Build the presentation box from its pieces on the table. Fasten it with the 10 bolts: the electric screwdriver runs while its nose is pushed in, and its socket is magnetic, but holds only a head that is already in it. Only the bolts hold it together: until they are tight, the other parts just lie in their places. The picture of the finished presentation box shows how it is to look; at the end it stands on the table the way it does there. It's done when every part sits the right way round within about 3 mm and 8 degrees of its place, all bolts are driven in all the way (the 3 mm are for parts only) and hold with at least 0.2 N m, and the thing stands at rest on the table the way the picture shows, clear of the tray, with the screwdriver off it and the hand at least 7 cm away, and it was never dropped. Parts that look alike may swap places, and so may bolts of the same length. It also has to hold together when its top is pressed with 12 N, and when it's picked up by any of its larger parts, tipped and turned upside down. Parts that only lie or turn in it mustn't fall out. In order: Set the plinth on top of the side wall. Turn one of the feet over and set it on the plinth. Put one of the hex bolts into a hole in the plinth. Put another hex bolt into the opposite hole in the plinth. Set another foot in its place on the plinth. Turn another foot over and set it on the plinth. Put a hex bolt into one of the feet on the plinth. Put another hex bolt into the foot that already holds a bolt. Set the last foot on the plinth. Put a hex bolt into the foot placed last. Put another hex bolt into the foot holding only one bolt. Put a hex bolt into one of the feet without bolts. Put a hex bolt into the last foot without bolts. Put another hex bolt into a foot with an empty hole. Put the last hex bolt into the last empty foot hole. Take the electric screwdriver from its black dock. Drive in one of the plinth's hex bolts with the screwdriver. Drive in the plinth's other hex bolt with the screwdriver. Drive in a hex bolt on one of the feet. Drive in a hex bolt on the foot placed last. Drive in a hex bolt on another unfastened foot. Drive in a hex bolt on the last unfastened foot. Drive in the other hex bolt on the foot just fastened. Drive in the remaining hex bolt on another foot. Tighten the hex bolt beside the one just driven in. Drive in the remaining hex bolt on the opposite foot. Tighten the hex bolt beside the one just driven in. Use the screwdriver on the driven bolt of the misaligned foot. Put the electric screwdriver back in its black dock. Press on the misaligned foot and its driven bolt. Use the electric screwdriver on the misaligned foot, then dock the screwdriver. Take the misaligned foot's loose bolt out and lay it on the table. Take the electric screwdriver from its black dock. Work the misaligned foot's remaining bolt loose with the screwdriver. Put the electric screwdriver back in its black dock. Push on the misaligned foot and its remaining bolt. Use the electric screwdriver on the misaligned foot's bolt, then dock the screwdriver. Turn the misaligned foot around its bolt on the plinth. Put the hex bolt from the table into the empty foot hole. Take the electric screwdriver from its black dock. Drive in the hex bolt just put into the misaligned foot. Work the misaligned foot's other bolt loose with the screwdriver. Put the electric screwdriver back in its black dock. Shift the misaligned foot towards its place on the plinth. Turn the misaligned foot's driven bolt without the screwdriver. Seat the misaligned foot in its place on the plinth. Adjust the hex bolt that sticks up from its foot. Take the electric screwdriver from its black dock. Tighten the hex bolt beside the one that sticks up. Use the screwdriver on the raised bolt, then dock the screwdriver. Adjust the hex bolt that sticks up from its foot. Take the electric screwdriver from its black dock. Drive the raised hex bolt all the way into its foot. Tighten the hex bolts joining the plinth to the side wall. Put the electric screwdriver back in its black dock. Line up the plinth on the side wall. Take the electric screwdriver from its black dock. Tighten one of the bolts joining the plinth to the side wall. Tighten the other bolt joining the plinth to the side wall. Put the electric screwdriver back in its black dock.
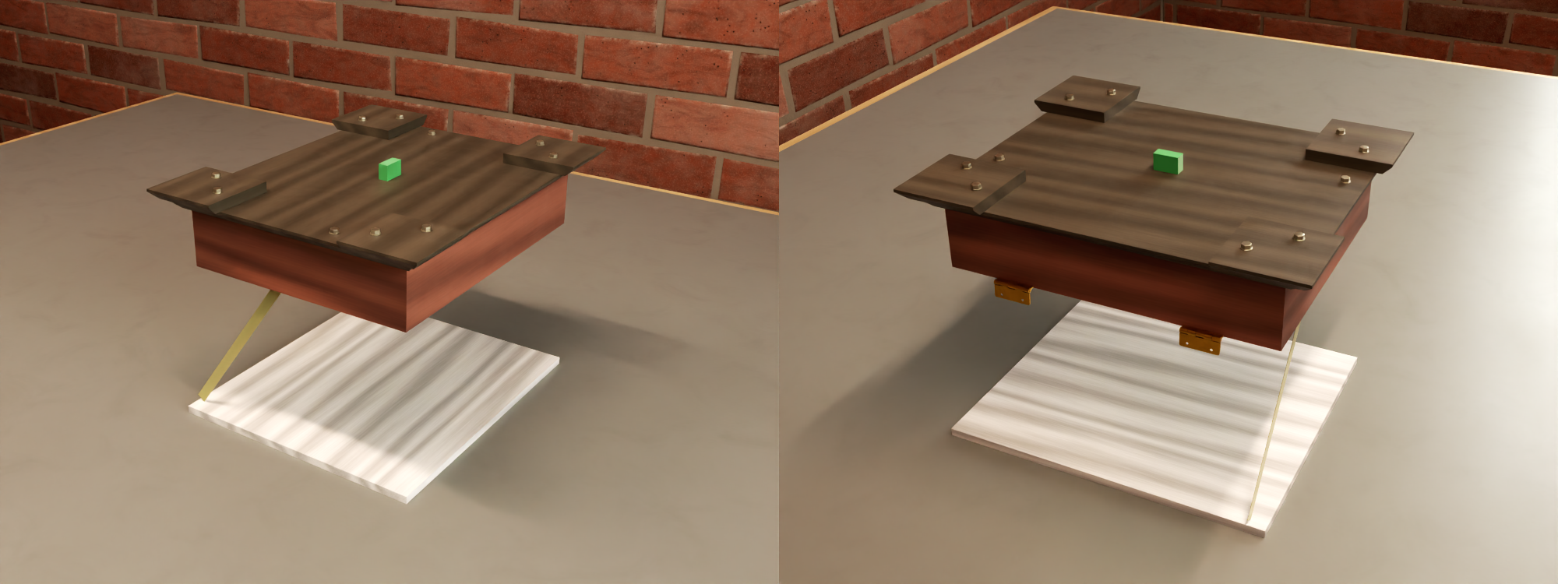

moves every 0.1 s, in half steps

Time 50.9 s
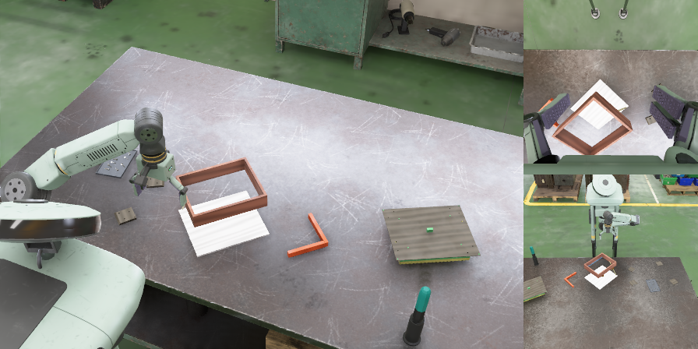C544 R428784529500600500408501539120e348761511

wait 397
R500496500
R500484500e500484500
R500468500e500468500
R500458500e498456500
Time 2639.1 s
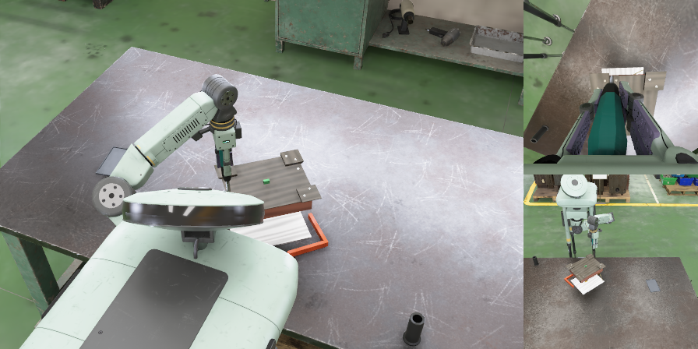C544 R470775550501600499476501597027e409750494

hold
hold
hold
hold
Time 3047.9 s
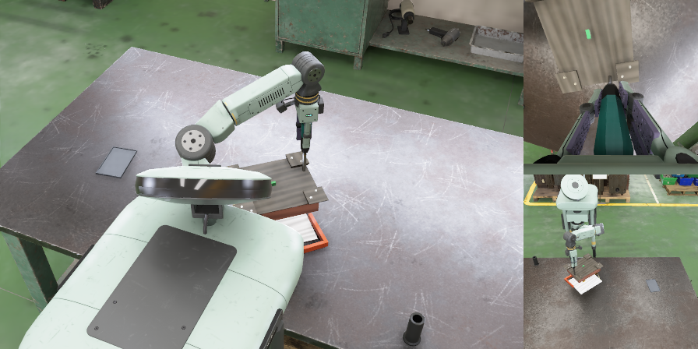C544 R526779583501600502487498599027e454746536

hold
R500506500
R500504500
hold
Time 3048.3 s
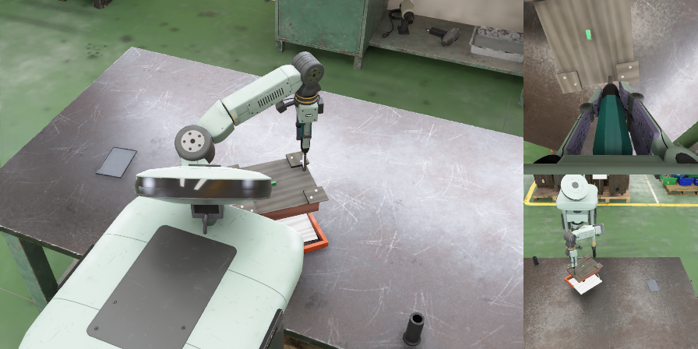C544 R526779583501600502487498599026e453746536

hold
hold
hold
hold
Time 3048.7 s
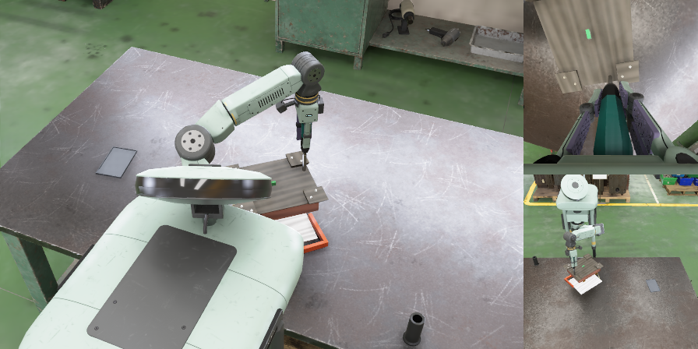C544 R526779584501600503487497599026e453746536

hold
hold
hold
hold
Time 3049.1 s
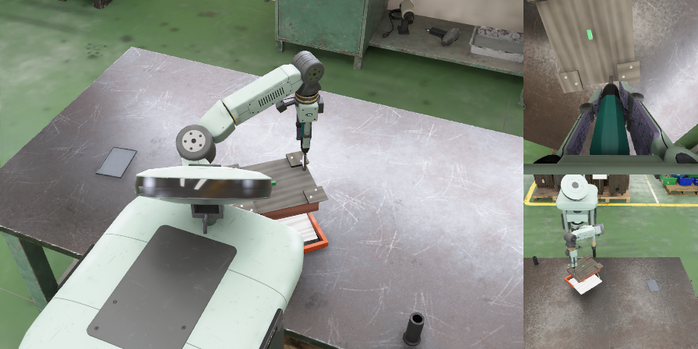C544 R526779584501600501487499599026e454746536

hold
hold
hold
hold
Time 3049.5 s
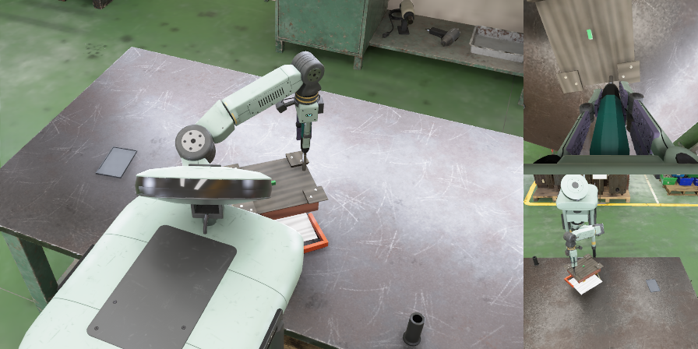C544 R526779584501600502487498599026e454746536

R500506500
R500504500
hold
hold
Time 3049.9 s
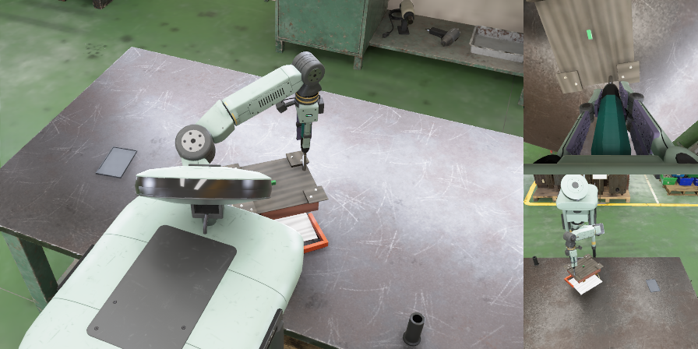C544 R526779584501600503487497599026e454746536

R500504500
R500498500
R500492500
R500486500
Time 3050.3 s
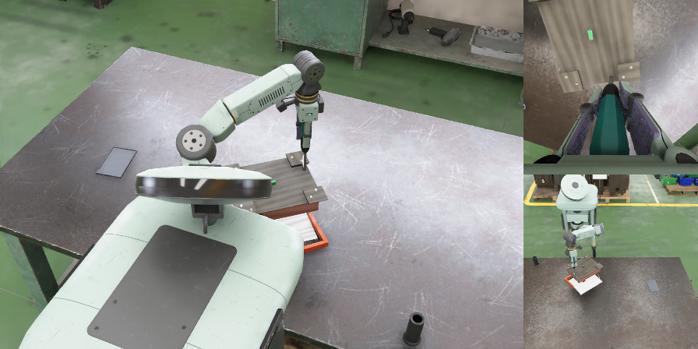C544 R526778584501600501487499599027e454746536

R500478500
R504474501500500500500
R509478505498500500500
R511486506
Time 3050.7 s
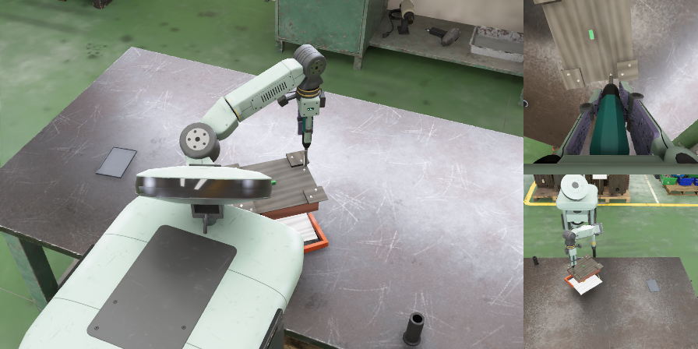C544 R528774584501600500487500599027e457744536

R509492505498500500500
R504494501
hold
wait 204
R498498502
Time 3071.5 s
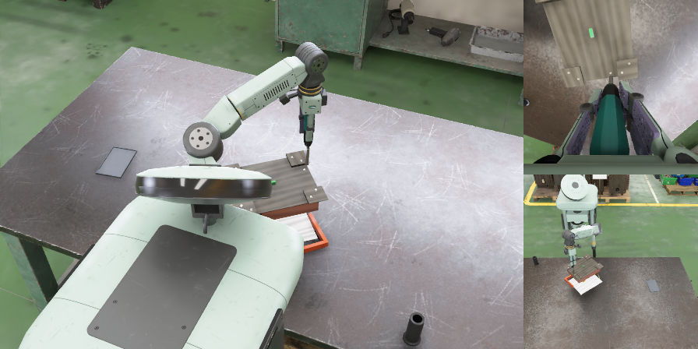C544 R528773585500600500487500599027e459744536

R493498507
R486498513498500500500
R480498516
R479498518
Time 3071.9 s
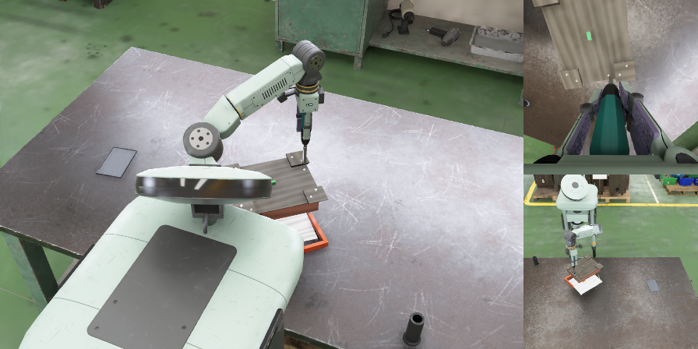C544 R526773587500600499487501599027e458744536

R479498518
R477498520
R477498518500500498500
R482502515
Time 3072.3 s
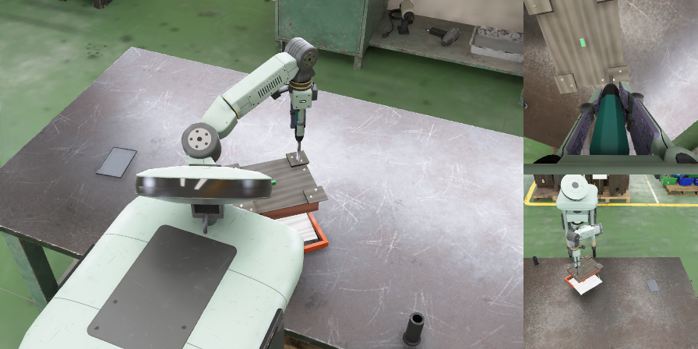C544 R522773591501600499487501599027e457745536

R489508508
R497510505
R500510502
R500508500
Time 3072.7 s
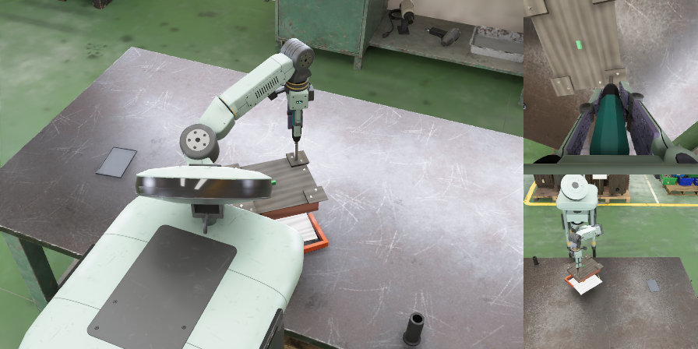C544 R520775592501600499487501599027e456746537

R500506500
hold
R500500500
R500500498
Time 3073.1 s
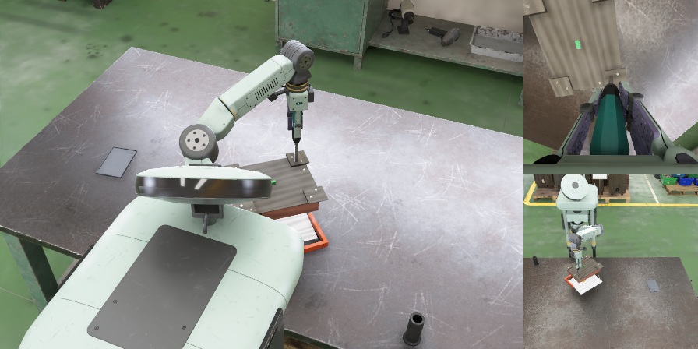C544 R520777592501600499487501599027e456747537

Re501508504
hold
hold
hold
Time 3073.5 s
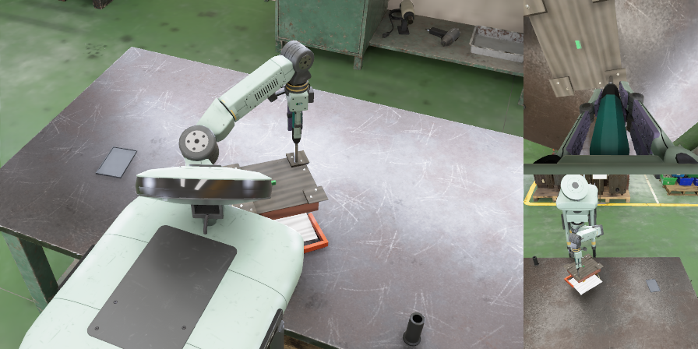C544 R520777592501600499487501599027e456748537

hold
R500500500
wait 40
R500498500
R500494500
R500488500
R502482500500502500500
R502480498500512500500
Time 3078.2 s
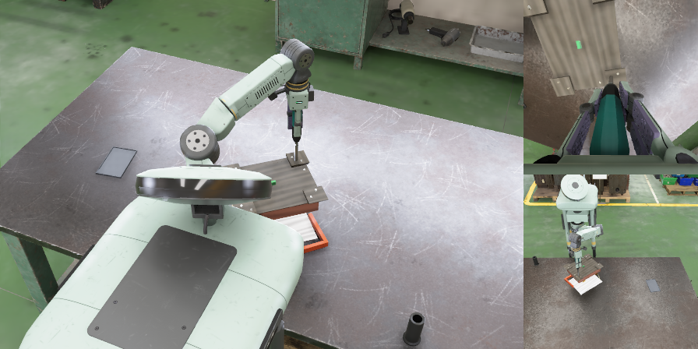C544 R520775592501600499488501599027e456747537

R503480495500528500500
R508484486500554502500
R517488479500578502500
R523494470500596502500
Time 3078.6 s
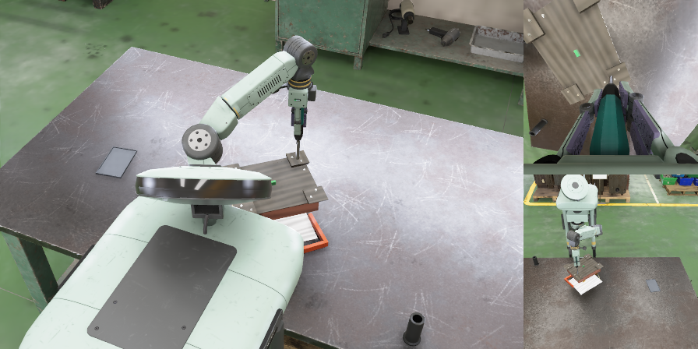C544 R521772590500600499514501599027e458747537

R527498467500604500500
R523502470500600500500
R518504477500592500500
R512506486500570498500
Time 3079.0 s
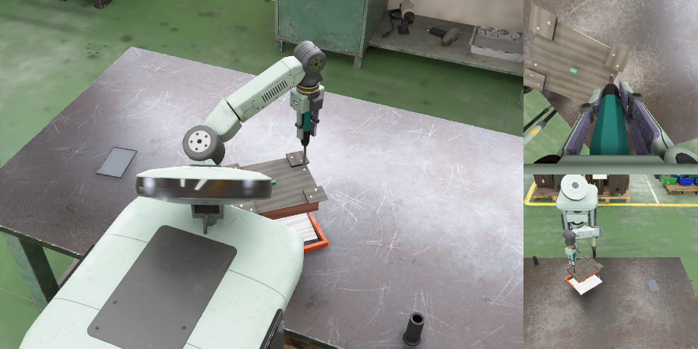C544 R526772584499600500576501565027e458749539

R505506493500546498500
R502504498500522498500
hold
hold
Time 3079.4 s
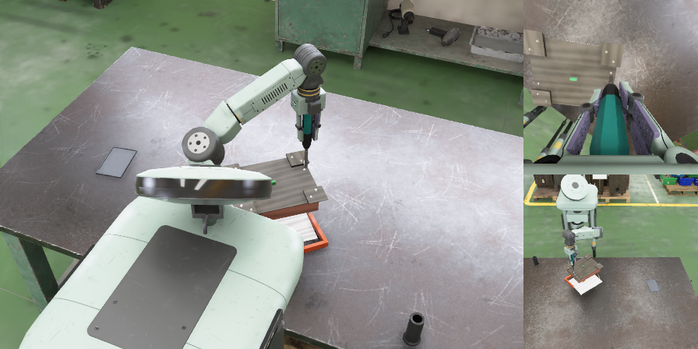C544 R528774583500600499591500541027e458751540

hold
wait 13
R498502500
R499504504
R497508509498502502500
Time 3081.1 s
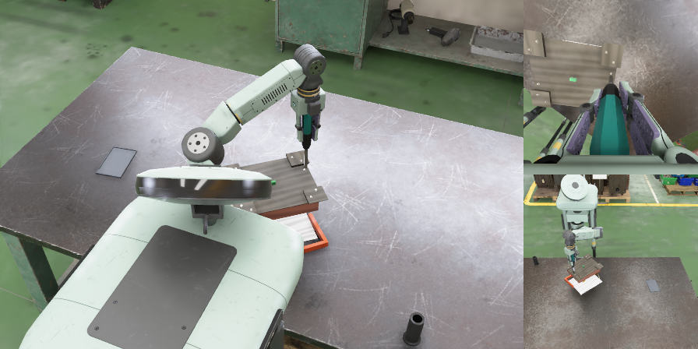C544 R527775583500600499591500541027e458751540

R498510511
R497510509
R497508507
R498506502
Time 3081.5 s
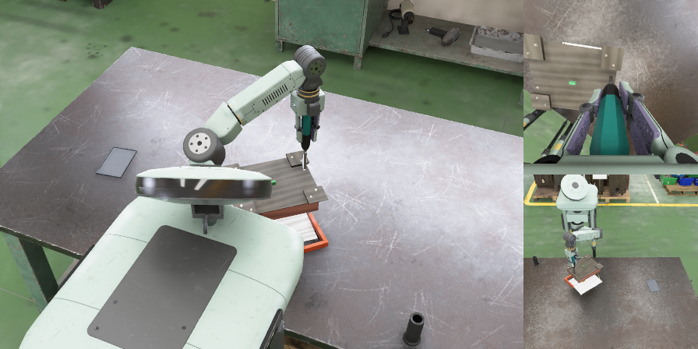C544 R527777585499600499592501540027e458752540

R500506500
R500504500
R498502500
R500502500
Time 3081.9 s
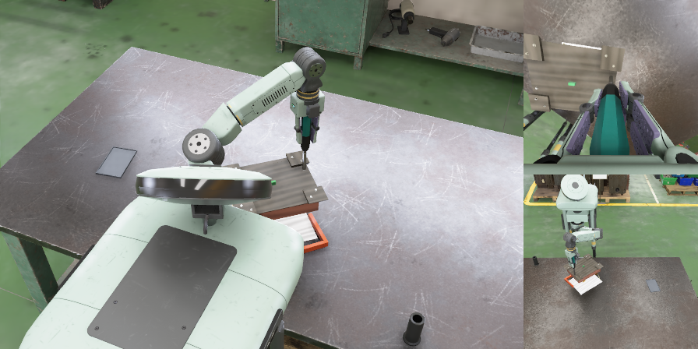C544 R527778585499600499592501540027e458753541

hold
R500502500
hold
hold
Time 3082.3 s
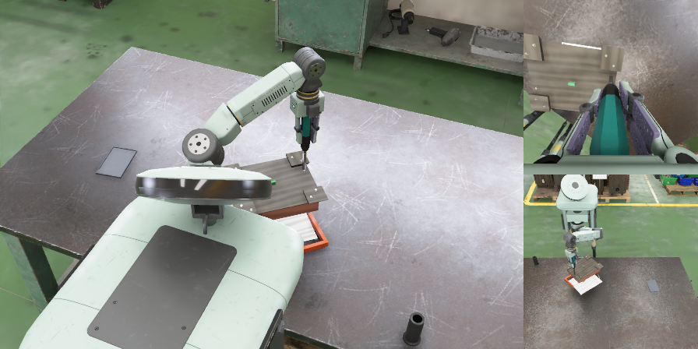C544 R527778585499600499592501540027e458753541

hold
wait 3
R500504500500492500500
R502502500500482500500
R502502500500476500500
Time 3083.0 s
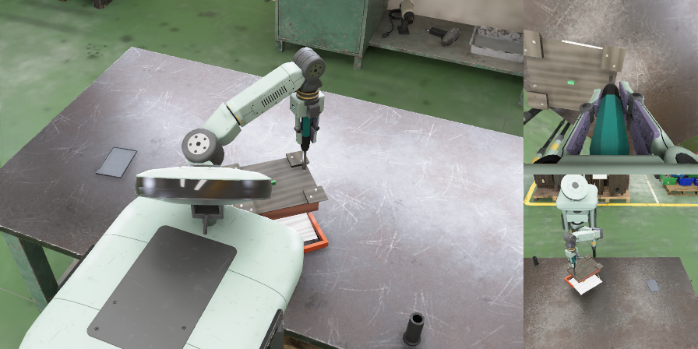C544 R527778585500600499589501545027e457753540

R500502498500476500500e498504502
R500502498500476500500
R498504500500476500500
R498502500500474500500
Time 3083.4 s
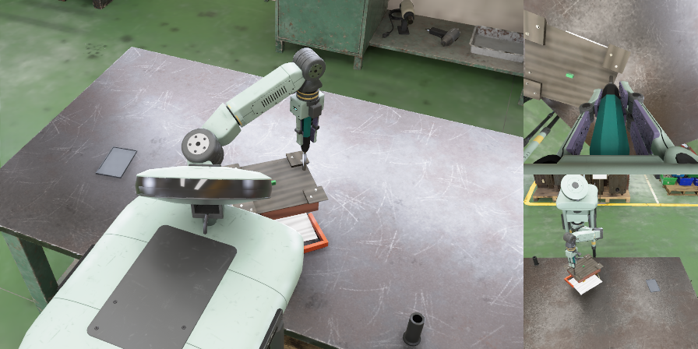C544 R527779585500600499580501560027e457753541

R498498500500476500500
R498498500500476500500
R500498502500476500500
R500498500500474500500
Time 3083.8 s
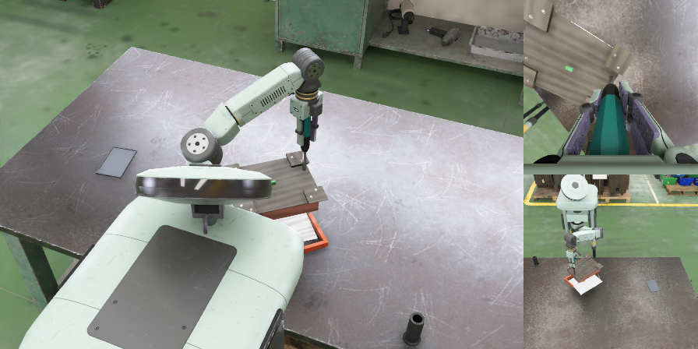C544 R526779585500600498568501573027e457752540

R502498500500476502500
R500498498502476500500
R500498498502476500500
R498498500500476500500
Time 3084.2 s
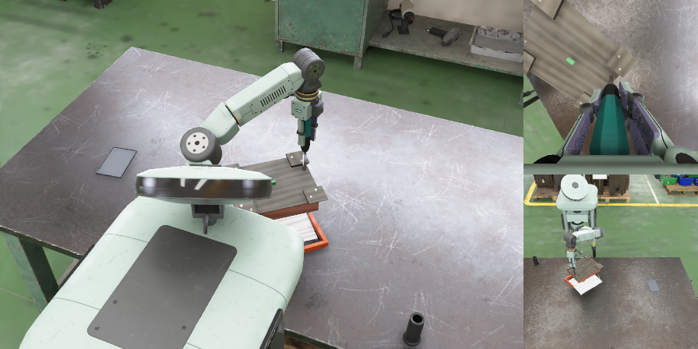C544 R526779585500600499555501584027e456751539

R500498500500476500500
R500498500500476500500
R500498498500476500500
R500498498500476500500
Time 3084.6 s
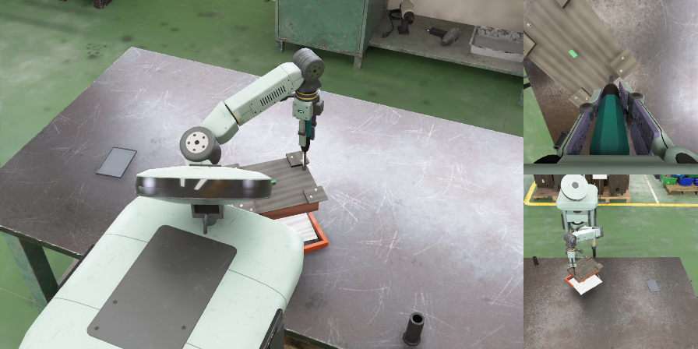C544 R526779585500600498539502592027e456750539

R500498498500476500500
R498498498500476500500
R498498500500476500500
R500498500500476500500
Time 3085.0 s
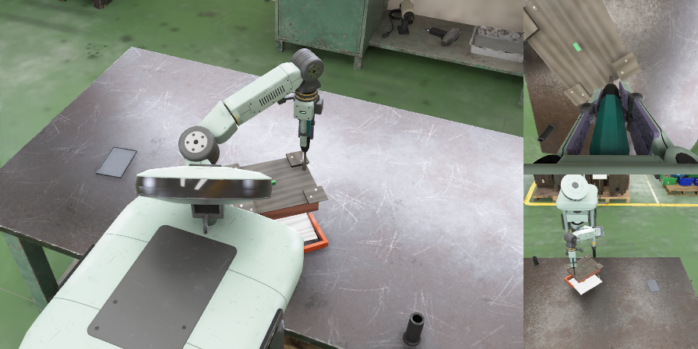C544 R526779585501600499523501597027e455749538

R500498502500474502500
R502498502500476502500
R502498500500476500500
R500498498502476500500
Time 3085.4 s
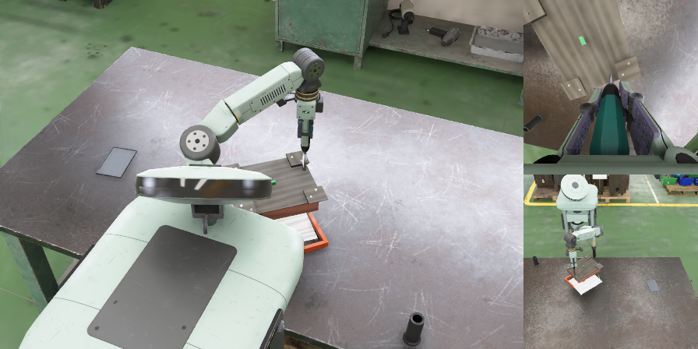C544 R526779585500600498505502600027e456748538

R500498498502476500500
R500498500500482500500
hold
hold
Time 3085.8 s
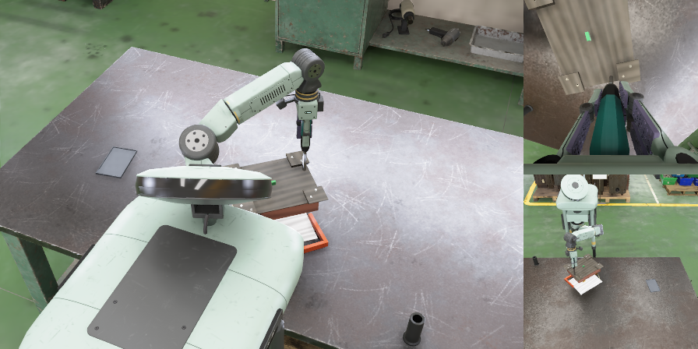C544 R526779585500600498493502600027e456747537

hold
hold
hold
hold
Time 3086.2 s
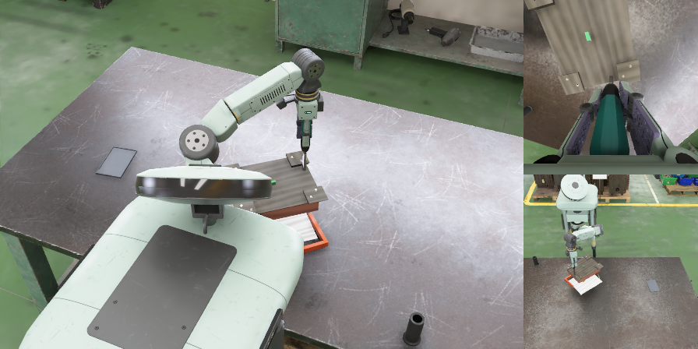C544 R526779585500600498493502600027e456747537

R498500500
hold
hold
R500500500
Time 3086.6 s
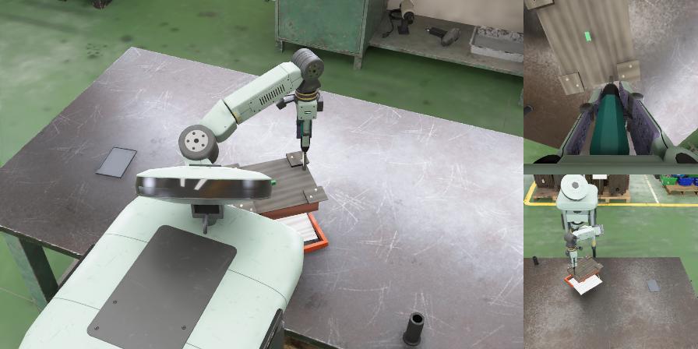C544 R526779585501600498493502600027e455747537

hold
hold
hold
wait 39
R500498500
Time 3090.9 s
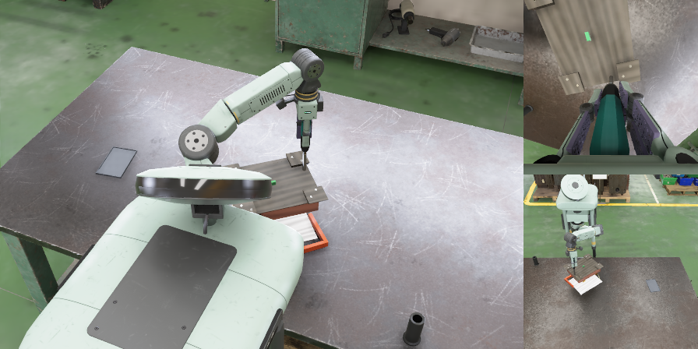C544 R526779585501600498493502600027e455747537

R500498500502504500500
R500496500502540500500
R500496502500580500500
R500496502500604500500e509526515
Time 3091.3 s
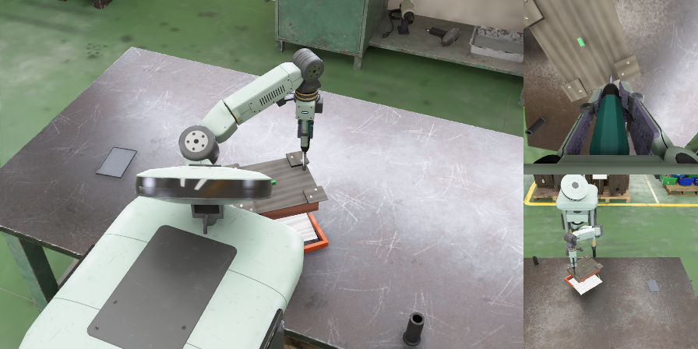C544 R526779585501600498521502598027e456748538

R500496502500608500500
R502498502502608500500
R502498502500610500500
R502498500502612500500e505506505
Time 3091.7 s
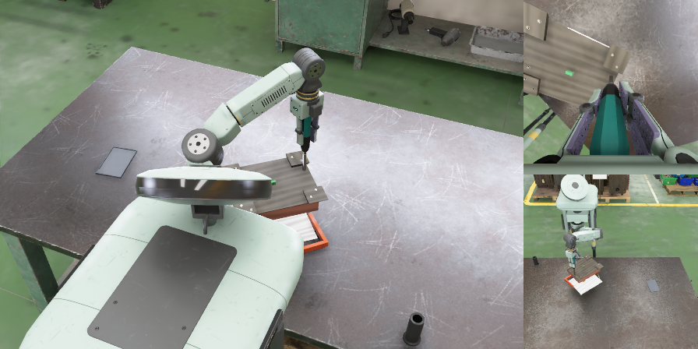C544 R527779585499600498583501555027e458753541

R502498500500610500500e502496500
R502496500502610500500
R502496502500610500500
R502498500500610500500e502494498
